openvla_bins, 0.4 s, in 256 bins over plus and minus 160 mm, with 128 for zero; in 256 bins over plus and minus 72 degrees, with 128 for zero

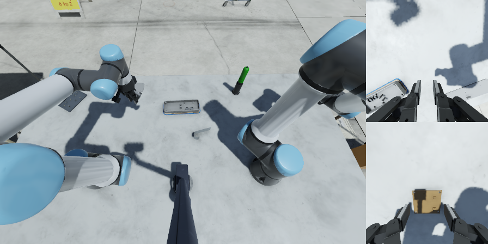R 655 -104 960, 0 46 89, -58 72 -38, 67. L -257 -118 832, 0 46 89, -90 -39 20, 24. Camera 845, 0 -46 -89

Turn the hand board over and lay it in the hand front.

128 131 135 128 128 128 199 128 128 128 128 128 128 72
